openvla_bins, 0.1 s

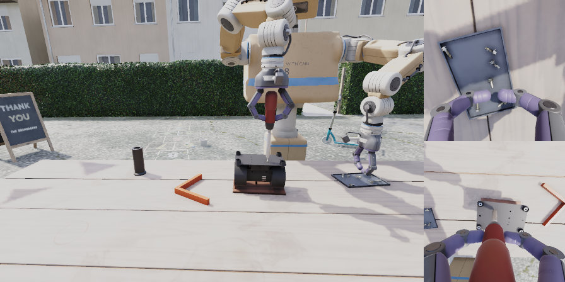R 171 -58 660, 3 96 29, -100 1 7, 23, tips 0 -21 130, 0 19 130. L 531 109 793, 3 94 35, 10 -35 93, 9, tips 0 13 130, 0 -12 131. Base. Camera 366, -2 -96 -28

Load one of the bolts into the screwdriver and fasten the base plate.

128 129 128 128 128 128 17 128 128 128 128 128 128 128 128 128 128 128 128 18 128 128 128 128 128 128 128 128 128
